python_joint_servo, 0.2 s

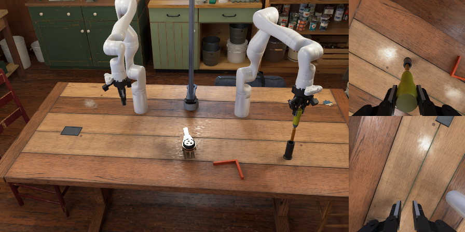R joints -17 3 -15 107 0 70 -65, 370 -341 1051, 0 1 -100, -92 -38 0, 20. L joints -21 19 13 81 -3 79 4, 450 560 1078, 0 2 -100, 50 -87 -1, 34. Camera 1814 136 2060, -79 -11 -60, -11 99 -4
right.servo_j([-0.304, 0.045, -0.270, 1.873, 0.005, 1.226, -1.143])
right.gripper.move(0.020)
left.servo_j([-0.374, 0.338, 0.221, 1.418, -0.060, 1.382, 0.071])
left.gripper.move(0.034)

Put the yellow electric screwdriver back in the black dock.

left.servo_j([-0.374, 0.339, 0.221, 1.423, -0.061, 1.376, 0.071])
left.gripper.move(0.020)
